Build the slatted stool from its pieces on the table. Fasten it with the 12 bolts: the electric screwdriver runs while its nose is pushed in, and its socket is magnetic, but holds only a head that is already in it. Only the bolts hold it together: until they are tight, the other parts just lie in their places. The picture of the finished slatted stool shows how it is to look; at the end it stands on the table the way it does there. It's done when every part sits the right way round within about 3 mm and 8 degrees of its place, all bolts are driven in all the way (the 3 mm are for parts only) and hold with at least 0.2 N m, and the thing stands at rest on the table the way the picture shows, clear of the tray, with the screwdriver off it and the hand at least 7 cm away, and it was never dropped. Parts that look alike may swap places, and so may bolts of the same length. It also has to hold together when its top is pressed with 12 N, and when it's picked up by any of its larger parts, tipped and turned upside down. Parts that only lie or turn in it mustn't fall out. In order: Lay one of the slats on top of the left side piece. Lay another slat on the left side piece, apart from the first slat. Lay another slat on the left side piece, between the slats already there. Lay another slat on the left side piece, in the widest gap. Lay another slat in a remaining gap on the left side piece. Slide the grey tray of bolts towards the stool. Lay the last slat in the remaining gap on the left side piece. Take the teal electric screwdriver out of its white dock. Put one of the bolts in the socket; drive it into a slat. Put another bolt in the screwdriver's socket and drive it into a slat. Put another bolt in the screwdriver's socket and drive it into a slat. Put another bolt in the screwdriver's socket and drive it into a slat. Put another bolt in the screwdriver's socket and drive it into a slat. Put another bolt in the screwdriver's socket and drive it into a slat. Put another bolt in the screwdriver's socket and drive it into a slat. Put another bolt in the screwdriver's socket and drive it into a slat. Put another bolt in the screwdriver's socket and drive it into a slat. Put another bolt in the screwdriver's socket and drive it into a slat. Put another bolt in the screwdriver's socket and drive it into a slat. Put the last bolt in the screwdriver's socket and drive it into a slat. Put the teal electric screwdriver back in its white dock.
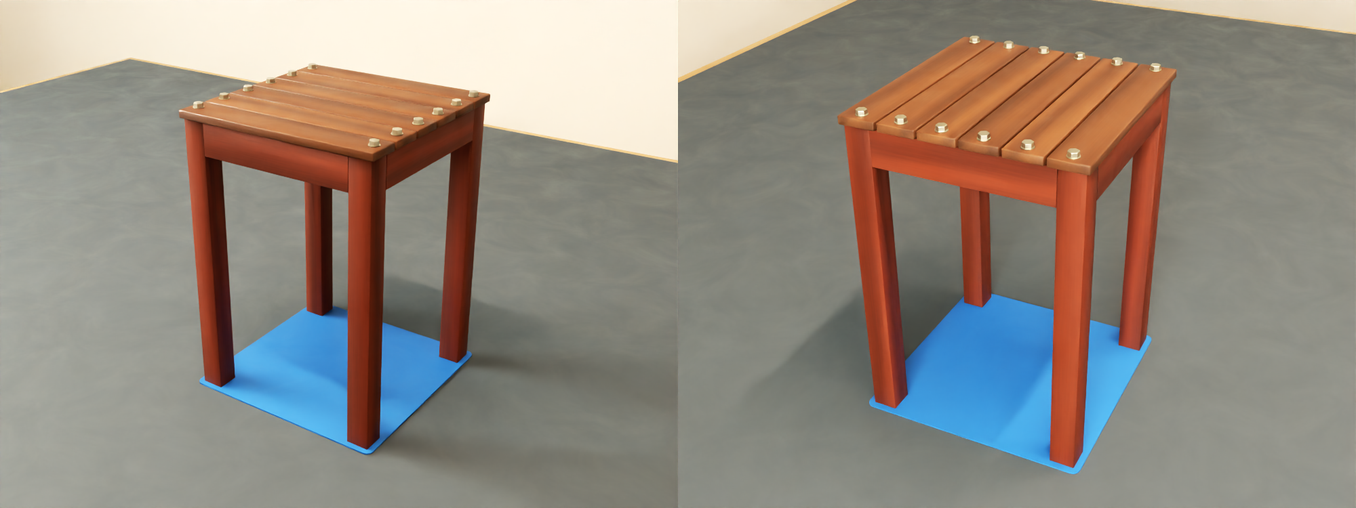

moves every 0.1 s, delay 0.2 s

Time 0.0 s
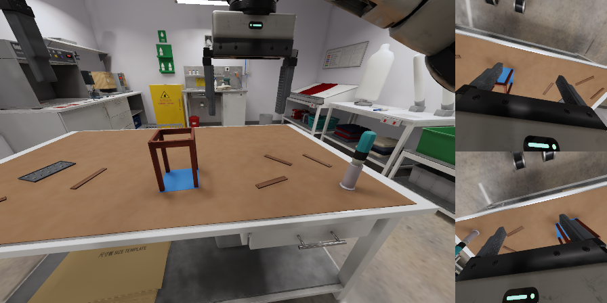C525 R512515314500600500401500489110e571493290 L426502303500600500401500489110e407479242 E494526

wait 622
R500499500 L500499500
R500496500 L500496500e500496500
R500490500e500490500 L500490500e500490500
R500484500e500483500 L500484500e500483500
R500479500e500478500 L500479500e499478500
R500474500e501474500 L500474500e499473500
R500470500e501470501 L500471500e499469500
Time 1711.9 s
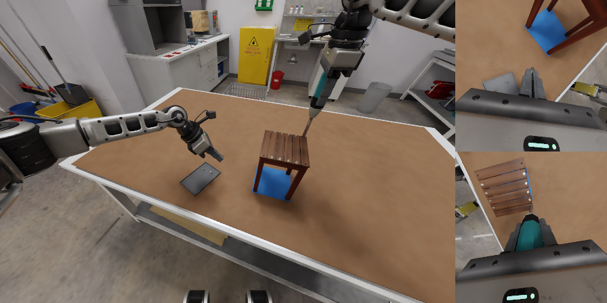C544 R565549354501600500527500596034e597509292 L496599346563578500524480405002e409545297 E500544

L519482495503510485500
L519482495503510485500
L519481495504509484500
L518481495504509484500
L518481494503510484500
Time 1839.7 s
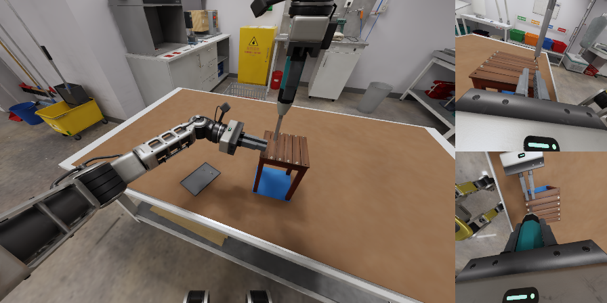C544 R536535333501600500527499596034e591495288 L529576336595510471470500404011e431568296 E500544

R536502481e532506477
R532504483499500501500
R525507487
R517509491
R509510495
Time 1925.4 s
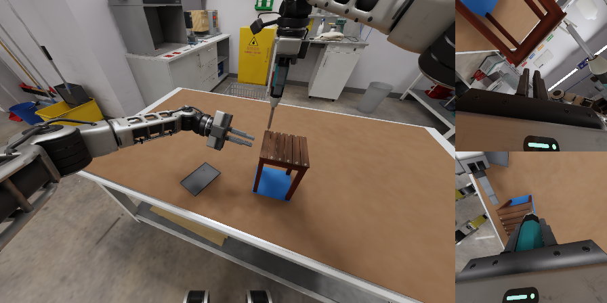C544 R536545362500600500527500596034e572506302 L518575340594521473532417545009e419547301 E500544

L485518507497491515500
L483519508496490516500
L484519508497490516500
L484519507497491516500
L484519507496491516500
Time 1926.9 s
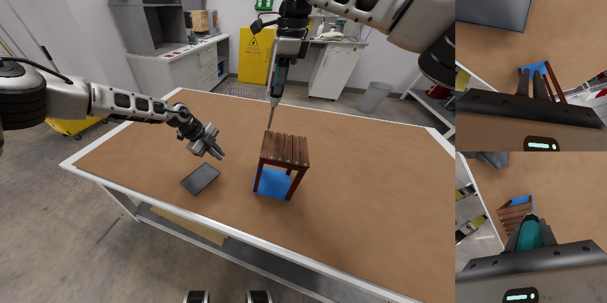C544 R536545362500600500527500596034e572506302 L493604351552586503549467581009e423520304 E500544

L482517505497490516500e513504504
L482516506496491516500e514508504
L482515506496491516500e514510504
L481517505497490516500e513514504
L483516504497491514500
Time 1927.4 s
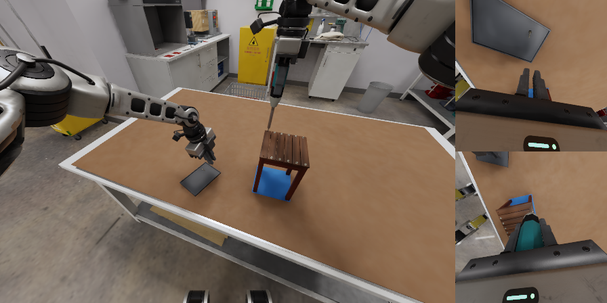C544 R536545362500600500527500596034e572506302 L483613354524597503541487590009e430523306 E500544

L486515503497493512500e512515503
Re499501500 L489514503498495509500
L493513502499496506500
L496513500e504513500
Re500499500 L499510500
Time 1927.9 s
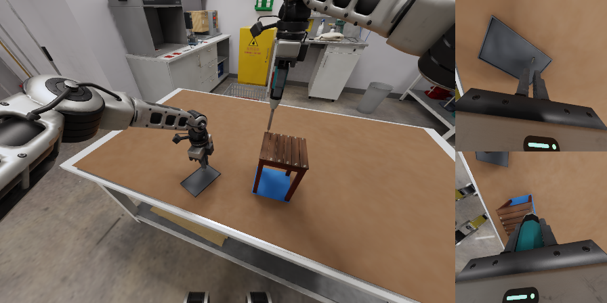C544 R538547361500600500528500596034e574508301 L477624355502600500530499595009e438533307 E500544

L500509500
L501508500
hold
hold
hold
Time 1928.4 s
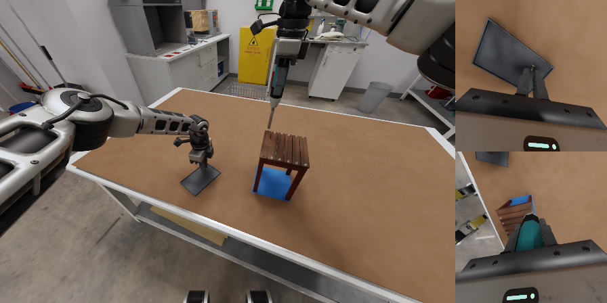C544 R536545362500600500527500596034e573506302 L475627356500600500529500596009e436535307 E500544

hold
hold
hold
hold
hold
hold
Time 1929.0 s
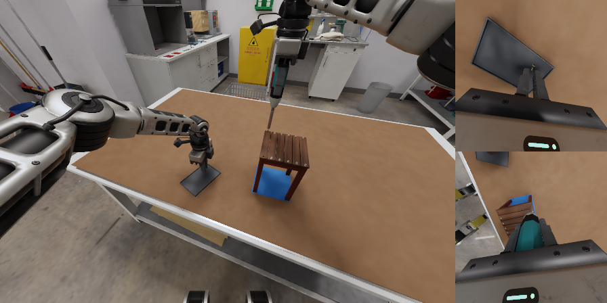C544 R536545362500600500527500596034e573506302 L475627356500600500529500596009e436535307 E500544

hold
hold
hold
hold
hold
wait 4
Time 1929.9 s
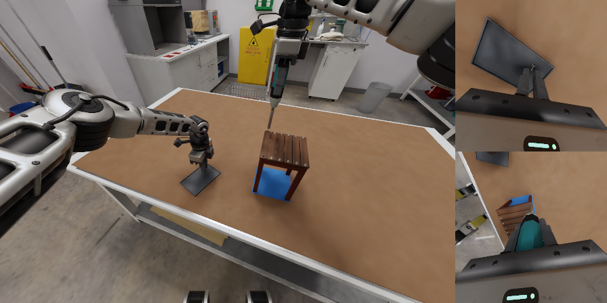C544 R536545362500600500527500596034e573506302 L475627356500600500529500596009e436535307 E500544

hold
hold
hold
hold
hold
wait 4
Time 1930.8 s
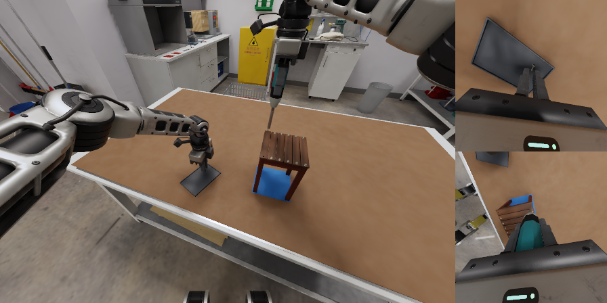C544 R536545362500600500527500596034e573506302 L475627356500600500529500596009e436535307 E500544

hold
hold
hold
hold
hold
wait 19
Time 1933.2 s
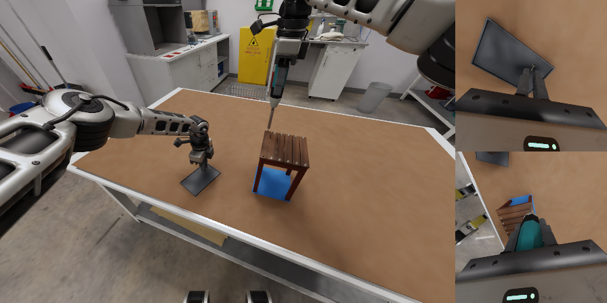C544 R536545362500600500527500596034e573506302 L475627356500600500529500596009e436535307 E500544

hold
hold
hold
hold
hold
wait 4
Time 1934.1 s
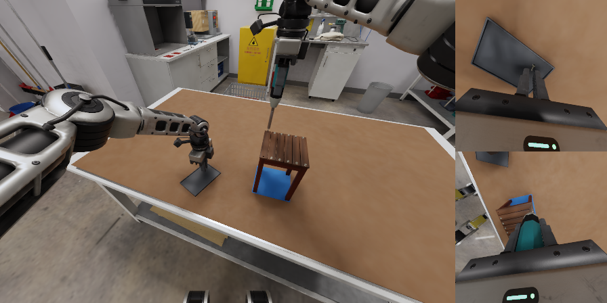C544 R536545362500600500527500596034e573506302 L475627356500600500529500596009e436535307 E500544

hold
hold
hold
hold
hold
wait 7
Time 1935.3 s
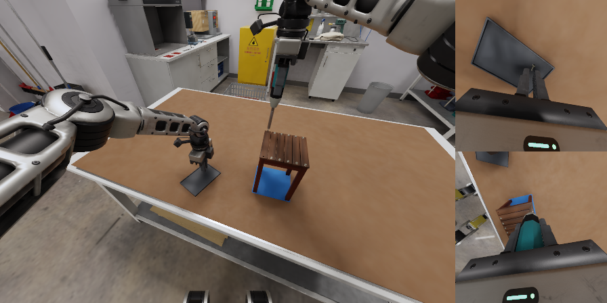C544 R536545362500600500527500596034e573506302 L475627356500600500529500596009e436535307 E500544

hold
hold
hold
hold
hold
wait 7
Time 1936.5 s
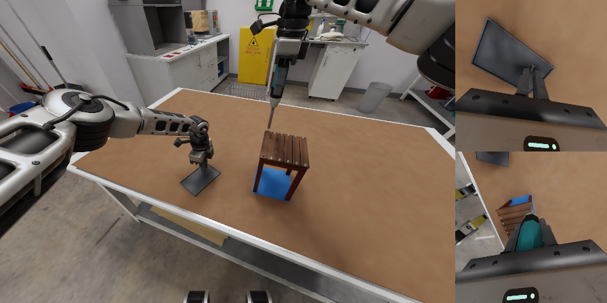C544 R536545362500600500527500596034e573506302 L475627356500600500529500596009e436535307 E500544

hold
hold
hold
hold
hold
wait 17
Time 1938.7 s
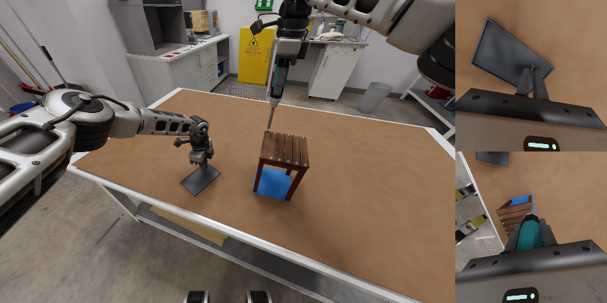C544 R536545362500600500527500596034e573506302 L475627356500600500529500596009e436535307 E500544

hold
hold
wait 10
R500499499
R500500498
R500500498501500500500
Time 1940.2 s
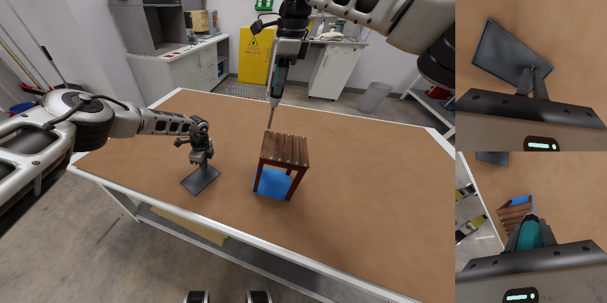C544 R536545362500600500527500596034e573506302 L475627356500600500529500596009e436535307 E500544

hold
R500499500
hold
hold
hold
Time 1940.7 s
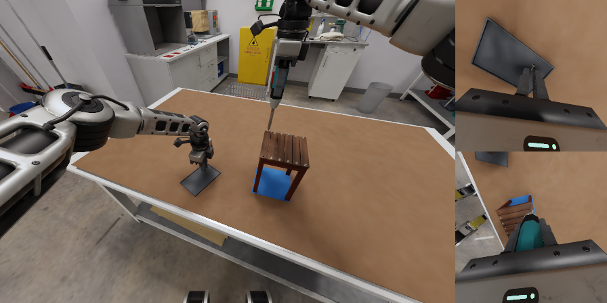C544 R536546362500600501527499596034e574507302 L475627356500600500529500596009e436535307 E500544

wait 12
R500500500
R500502500
R500503500
hold
hold
hold
hold
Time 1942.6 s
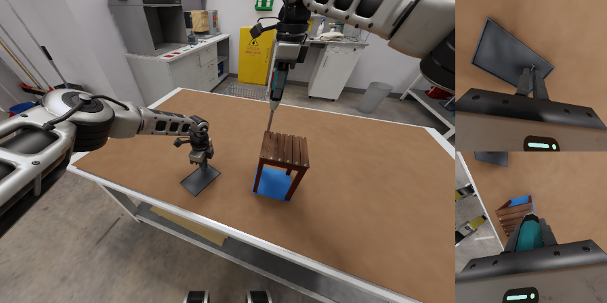C544 R536547362500600501527499596034e574507302 L475627356500600500529500596009e436535307 E500544

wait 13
R500500500
R500504500
R500507500
R500506500
L500501500
hold
hold
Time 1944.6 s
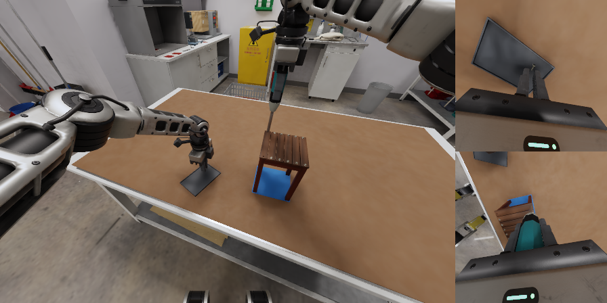C544 R536548362500600501527499596034e574508302 L475627356500600500529500596009e436536307 E500544

hold
hold
hold
R500504500
hold
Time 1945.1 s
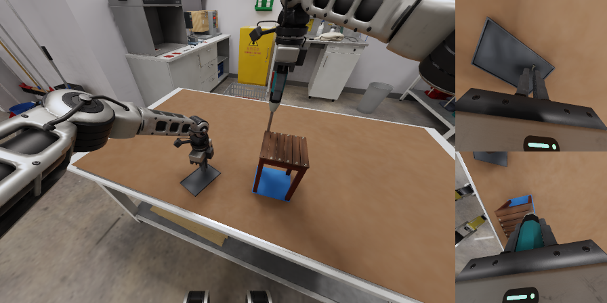C544 R536548362500600501527499596034e575508302 L475627356500600500529500596009e436536307 E500544

hold
hold
hold
hold
hold
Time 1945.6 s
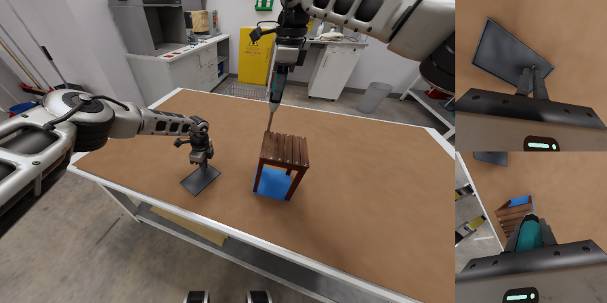C544 R536549362500600501527499596034e575508302 L475627356500600500529500596009e436536307 E500544

hold
hold
hold
hold
hold
